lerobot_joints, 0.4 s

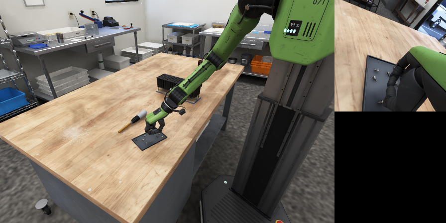R joints -24 34 97 -36 49, 363 -396 28, 10 -4 -99, 91 -40 11, 0, tips 17 38 106, 20 51 108, 6 44 65, -10 42 57. Torso joints 810. Base. Camera 765 183 606, -54 -64 -54, -76 65 0
{"j1.pos": -24.4, "j2.pos": 34.4, "j3.pos": 96.5, "j4.pos": -35.7, "j5.pos": 48.9, "grip.pos": 0, "thumb_x.pos": 17.3, "thumb_y.pos": 38.2, "thumb_z.pos": 105.6, "index_x.pos": 20.0, "index_y.pos": 50.9, "index_z.pos": 107.7, "middle_x.pos": 6.4, "middle_y.pos": 44.1, "middle_z.pos": 64.9, "ring_x.pos": -10.0, "ring_y.pos": 42.2, "ring_z.pos": 57.3, "t1.pos": 809.9, "forward.pos": 0.0, "left.pos": 0.0, "turn_left.pos": 0.0}

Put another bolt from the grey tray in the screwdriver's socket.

{"j1.pos": -24.1, "j2.pos": 34.0, "j3.pos": 96.0, "j4.pos": -35.5, "j5.pos": 48.5, "grip.pos": 0, "thumb_x.pos": 17.5, "thumb_y.pos": 41.4, "thumb_z.pos": 103.7, "index_x.pos": 20.3, "index_y.pos": 47.9, "index_z.pos": 105.8, "middle_x.pos": 6.3, "middle_y.pos": 44.1, "middle_z.pos": 65.7, "ring_x.pos": -10.0, "ring_y.pos": 41.5, "ring_z.pos": 57.4, "t1.pos": 838.7, "forward.pos": 0.0, "left.pos": 0.0, "turn_left.pos": 0.0}
